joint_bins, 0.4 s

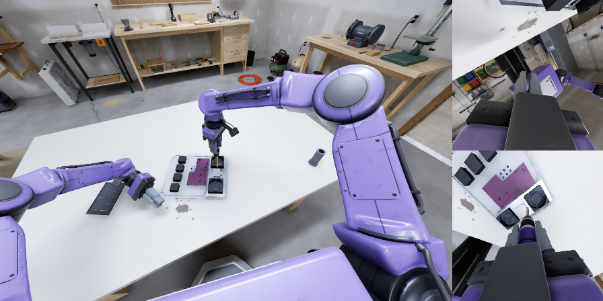R joints 127 10 43 81 -22 -78 16, 553 -72 184, 0 0 -100, 77 -64 0, 32. L joints 100 32 32 74 43 -119 38, 404 180 95, -74 -63 -23, 37 -67 65, 9. Torso joints 701. Base. Camera 127 -17 654, 64 -15 -75, -22 -97 0

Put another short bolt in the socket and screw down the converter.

128 128 128 128 128 129 128 0 128 123 134 107 107 111 92 26 128 128 128 128
